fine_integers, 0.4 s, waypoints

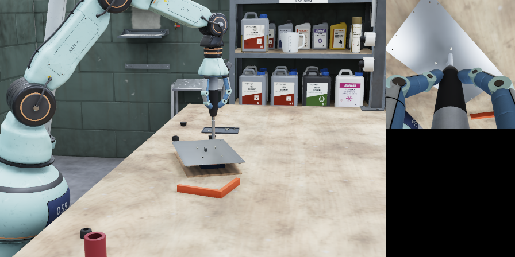R 428 326 950, 1 -2 -100, 58 -82 2, 24, tips 0 -20 146, 16 10 146, -18 10 146. Base. Camera 685 -1395 1244, -18 96 -21, 98 18 -1
42815,32580,94957,29757,9486,-8,2351,0,-1959,14583,1608,952,14565,-1825,1037,14594,0,0,0

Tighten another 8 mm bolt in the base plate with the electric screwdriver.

44445,32062,93566,30709,9809,-1119,881,-300,743,12982,-1195,-546,12561,1577,-1266,11694,-2,9,0
